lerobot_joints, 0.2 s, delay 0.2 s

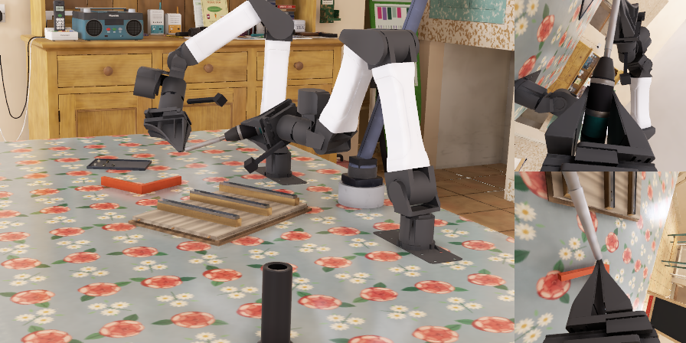R joints -19 -3 127 45 45 27, 330 -250 97, 35 63 -69, 51 49 71, 1. L joints 79 17 139 -67 91 -66, 196 -179 142, 21 -98 1, 39 9 92, 35. Camera 938 1542 473, -40 -89 -22, -92 40 2
{"right_j1.pos": -18.9, "right_j2.pos": -2.5, "right_j3.pos": 126.7, "right_j4.pos": 45.1, "right_j5.pos": 44.8, "right_j6.pos": 26.8, "right_grip.pos": 2, "left_j1.pos": 79.1, "left_j2.pos": 17.2, "left_j3.pos": 139.0, "left_j4.pos": -66.6, "left_j5.pos": 91.1, "left_j6.pos": -66.2, "left_grip.pos": 46}

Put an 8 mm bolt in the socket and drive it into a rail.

{"right_j1.pos": -18.9, "right_j2.pos": -2.5, "right_j3.pos": 126.4, "right_j4.pos": 45.6, "right_j5.pos": 44.3, "right_j6.pos": 26.8, "right_grip.pos": 35, "left_j1.pos": 79.0, "left_j2.pos": 17.2, "left_j3.pos": 139.0, "left_j4.pos": -66.5, "left_j5.pos": 91.4, "left_j6.pos": -66.3, "left_grip.pos": 33}
